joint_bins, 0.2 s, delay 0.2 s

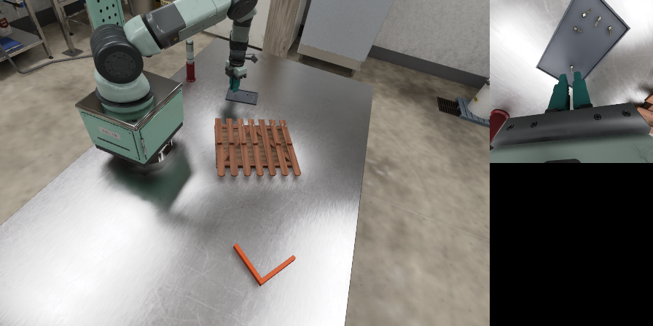R joints -47 65 36 94 -56 41 -128, 164 459 51, 0 0 -100, 87 -49 0, 12. Camera 527 -560 773, -16 64 -75, 92 37 12

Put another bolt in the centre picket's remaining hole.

126 133 126 119 130 129 132 32
